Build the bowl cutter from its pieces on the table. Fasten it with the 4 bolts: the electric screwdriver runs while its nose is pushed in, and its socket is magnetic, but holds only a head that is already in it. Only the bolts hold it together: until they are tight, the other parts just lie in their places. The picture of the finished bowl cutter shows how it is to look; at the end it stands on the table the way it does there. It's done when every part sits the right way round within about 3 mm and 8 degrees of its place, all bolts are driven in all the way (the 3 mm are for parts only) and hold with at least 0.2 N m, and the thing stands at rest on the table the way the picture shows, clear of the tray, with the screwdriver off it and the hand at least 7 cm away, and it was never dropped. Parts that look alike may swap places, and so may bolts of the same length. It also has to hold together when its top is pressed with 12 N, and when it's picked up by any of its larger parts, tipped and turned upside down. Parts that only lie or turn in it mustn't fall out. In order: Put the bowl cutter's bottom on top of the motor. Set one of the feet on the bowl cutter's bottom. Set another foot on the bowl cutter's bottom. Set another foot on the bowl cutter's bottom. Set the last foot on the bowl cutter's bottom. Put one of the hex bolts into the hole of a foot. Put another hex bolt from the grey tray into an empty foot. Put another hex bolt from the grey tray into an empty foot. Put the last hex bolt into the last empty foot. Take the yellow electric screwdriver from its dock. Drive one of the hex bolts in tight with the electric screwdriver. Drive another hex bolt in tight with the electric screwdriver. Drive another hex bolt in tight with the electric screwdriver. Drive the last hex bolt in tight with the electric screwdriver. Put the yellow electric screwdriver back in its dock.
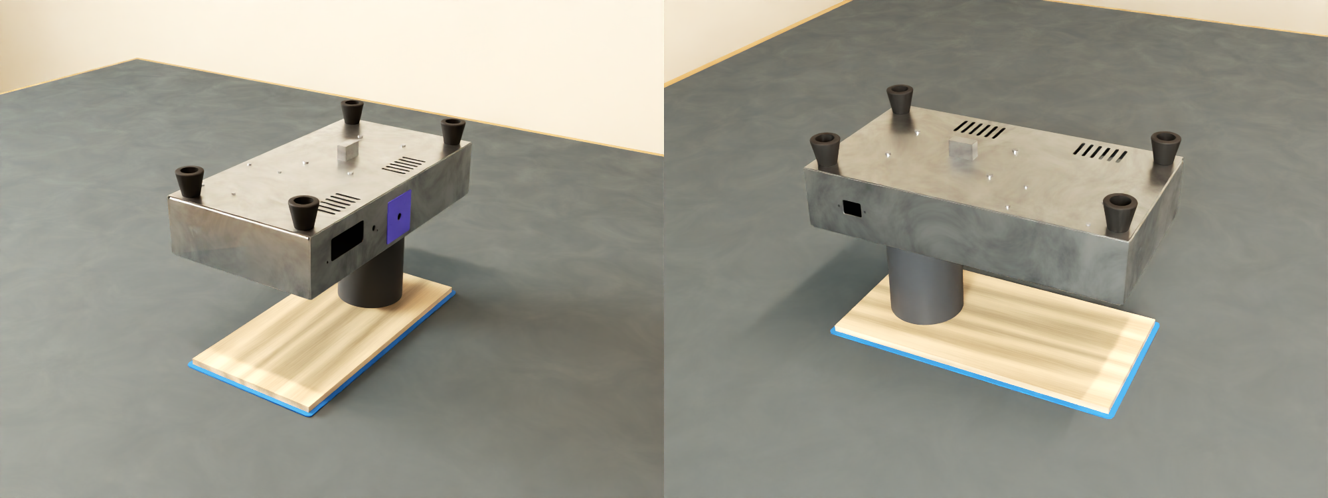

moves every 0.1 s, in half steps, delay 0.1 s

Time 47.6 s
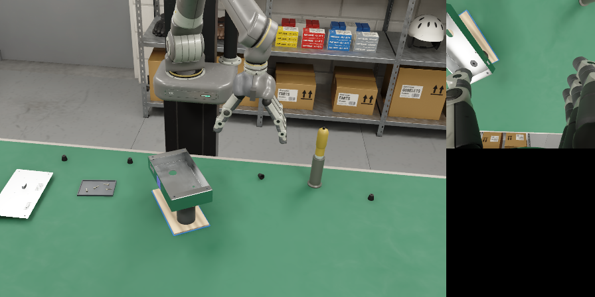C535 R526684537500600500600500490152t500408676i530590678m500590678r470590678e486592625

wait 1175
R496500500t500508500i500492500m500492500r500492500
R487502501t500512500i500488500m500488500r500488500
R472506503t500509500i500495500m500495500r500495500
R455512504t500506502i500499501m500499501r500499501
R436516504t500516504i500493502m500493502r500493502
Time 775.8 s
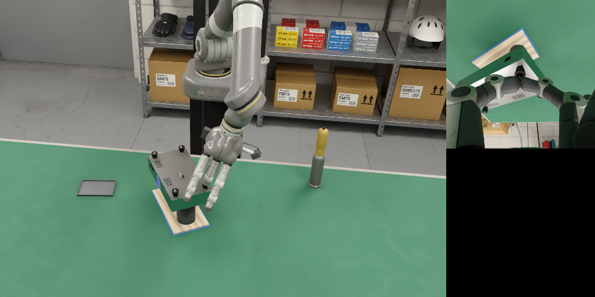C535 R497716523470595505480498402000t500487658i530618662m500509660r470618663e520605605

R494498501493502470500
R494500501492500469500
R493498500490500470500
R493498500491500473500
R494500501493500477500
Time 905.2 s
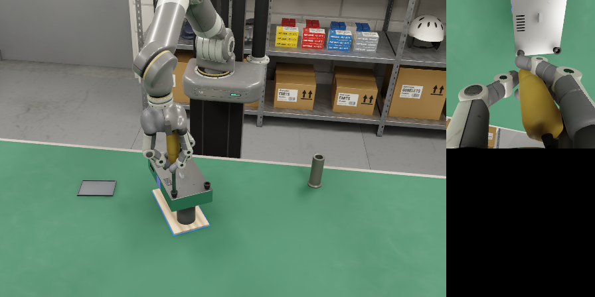C535 R472692507509600503595491531019t500488675i530500673m500530680r470501673e477607603

Ri500507503
R503510499
hold
hold
R500512500
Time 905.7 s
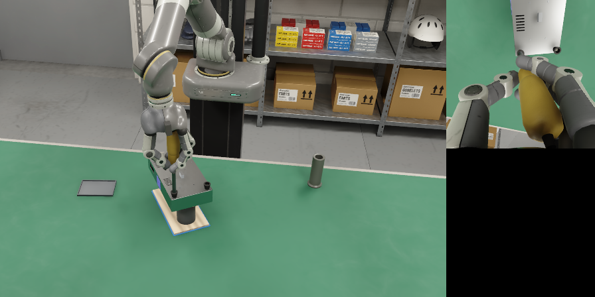C535 R472692507509600503595491530019t500488675i530501674m500530680r470501673e477607603

hold
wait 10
R502510501
R502506501
R500502500
R500500500
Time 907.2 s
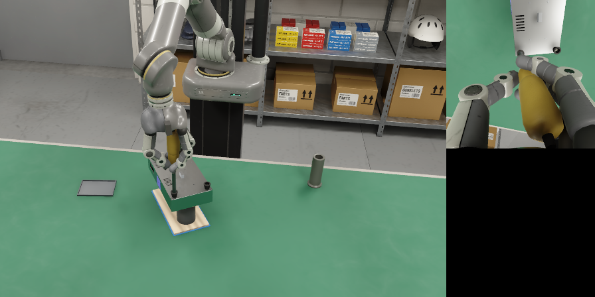C535 R472692507509600503595491530019t500488675i530501674m500530680r470501673e478607603

R500500500
hold
R500508500
R500512500
R500514500
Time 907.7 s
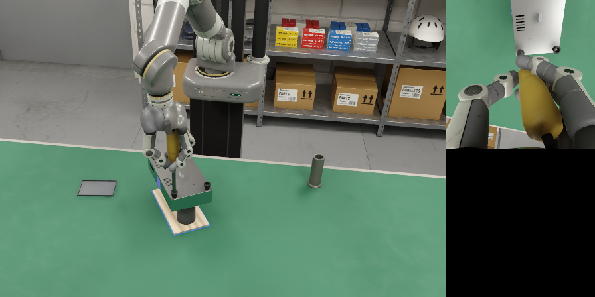C535 R472692507509600503595491530019t500488675i530501674m500530680r470501673e478607603

R502514501
R502514501i500509504
Ri500507503
hold
hold
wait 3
